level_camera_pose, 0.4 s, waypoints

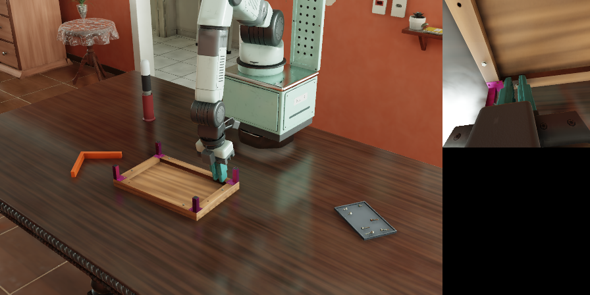R -8 776 1341, 13 97 20, -84 1 54, 11. Camera 815, 0 46 89, 100 0 0
R498694585513597520416501554011

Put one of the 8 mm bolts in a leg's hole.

R499694585500600501403500525011
